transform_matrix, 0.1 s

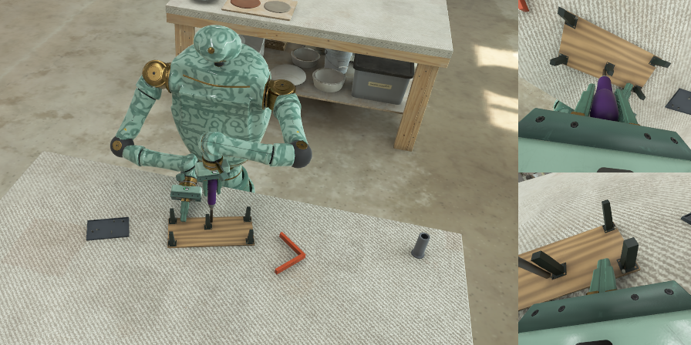R 472 -24 22, 84 14 -52, 17 -99 0, 0. L 460 81 175, 1 0 -100, 47 -88 0, 35. Base. Camera 1794 445 1441, -76 -12 -65, -21 98 7
right matrix: 0.511 0.168 0.843 0.472 0.086 -0.986 0.144 -0.024 0.855 -0.001 -0.518 0.022; gripper: 0.000
left matrix: 0.883 0.470 0.010 0.460 0.470 -0.883 0.003 0.081 0.010 0.001 -1.000 0.175; gripper: 0.035
base: 0.000 0.000 0.000

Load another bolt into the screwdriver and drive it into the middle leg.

right matrix: 0.524 0.167 0.835 0.471 0.089 -0.986 0.141 -0.024 0.847 0.000 -0.532 0.017
left matrix: 0.883 0.470 0.009 0.462 0.470 -0.883 0.003 0.081 0.010 0.002 -1.000 0.175; gripper: 0.025
